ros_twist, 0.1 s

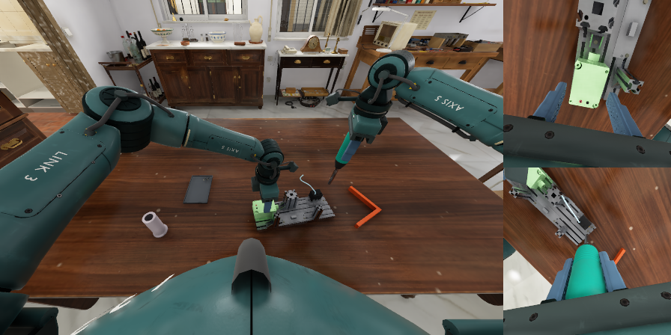R 479 -270 270, 1 1 -100, 94 -35 0, 36. L 435 -45 92, 0 0 -100, -99 -15 0, 60. Base. Head 0 45. Camera 111 0 577, 71 0 -71, 0 -100 0

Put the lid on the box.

right_twist: {linear: {x: 0.000, y: 0.000, z: 0.000}, angular: {x: 0.00, y: 0.00, z: 0.00}}
right_gripper: {position: 0.000}
left_twist: {linear: {x: 0.002, y: 0.011, z: 0.099}, angular: {x: -0.01, y: -0.02, z: -0.17}}
left_gripper: {position: 0.055}
cmd_vel: {linear: {x: 0.000, y: 0.000}, angular: {z: 0.00}}
head: {pan: 0.00, tilt: 0.00}
